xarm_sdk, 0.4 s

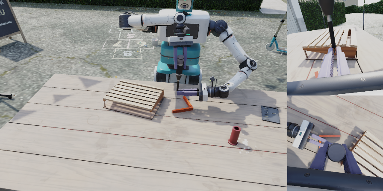R 439 3 277, 33 9 -94, 27 -96 0, 36. L 434 11 100, 0 -99 -11, -100 0 0, 9. Base. Camera 1634 -20 875, -82 -13 -56, -15 99 0
right.set_servo_cartesian([439.3, 2.7, 276.7, 179.9, -20.0, 15.6])
right.set_gripper_position(238)
left.set_servo_cartesian([434.2, 10.8, 100.3, 179.2, -83.4, -88.9])
left.set_gripper_position(62)
base.move(0.0, 0.0, 0.0)

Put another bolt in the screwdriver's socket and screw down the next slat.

right.set_servo_cartesian([439.7, -1.5, 291.7, 179.9, -20.1, 14.9])
right.set_gripper_position(135)
left.set_servo_cartesian([434.1, 29.2, 101.5, 172.6, -83.0, -82.1])
left.set_gripper_position(64)
base.move(-0.1, 0.0, 0.0)
